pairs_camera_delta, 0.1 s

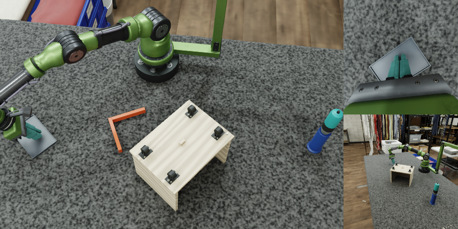R -456 67 1243, 41 37 84, 31 80 -51, 6. Camera 1108, -1 -53 -85

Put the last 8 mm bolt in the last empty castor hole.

position x=+7 y=-2 z=-14 rotation rx=-0.5 ry=-1.6 rz=-2.5 grip=-6
